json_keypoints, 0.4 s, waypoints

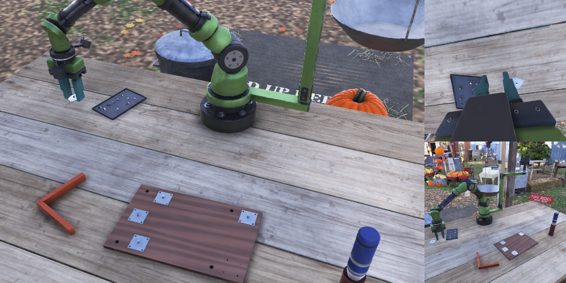R 136 -452 821, 0 0 -100, 2 -100 0, 34. Camera 966 331 1502, -72 -29 -64, -36 93 -1
{"arm": {"points": [135.9, -451.9, 940.6, 135.3, -425.2, 820.5, 136.5, -479.0, 820.6]}}

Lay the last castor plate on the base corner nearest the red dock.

{"arm": {"points": [86.9, -505.5, 930.7, 87.9, -479.2, 810.6, 86.8, -533.0, 810.9]}}
